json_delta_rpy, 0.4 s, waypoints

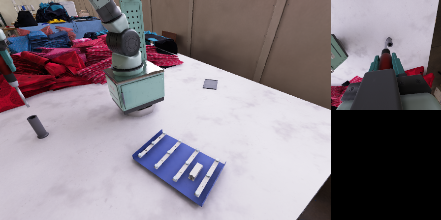R -18 -479 352, 0 0 -100, -5 -100 0, 35. Camera 772 -309 553, -69 44 -58, 56 83 -3

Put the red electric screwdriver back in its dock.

{"arm": {"position": {"x": -42.1, "y": -19.3, "z": -44.9}, "rotation": {"roll": -0.3, "pitch": 0.1, "yaw": 0.0}, "grip": 0.26}}
